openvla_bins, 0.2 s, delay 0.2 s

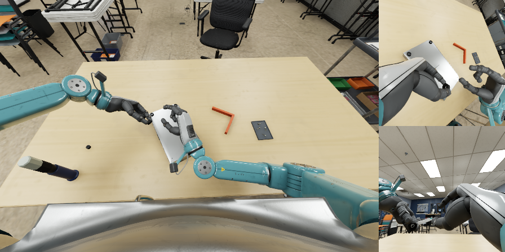R -86 -41 471, -75 -39 53, 24 -91 -34, 19, tips 15 23 124, 15 71 126, 7 43 74. L -157 -21 489, 76 65 -2, -22 24 -95, 6, tips 16 -31 124, 16 -61 126, 7 -44 67. Base. Head -1 58. Camera 1368, 0 -53 -85

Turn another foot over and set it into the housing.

121 125 128 133 121 130 50 128 128 128 128 128 128 128 128 128 130 116 125 120 149 115 0 128 128 128 128 129 127 128 128 128 128 128 128 128 128
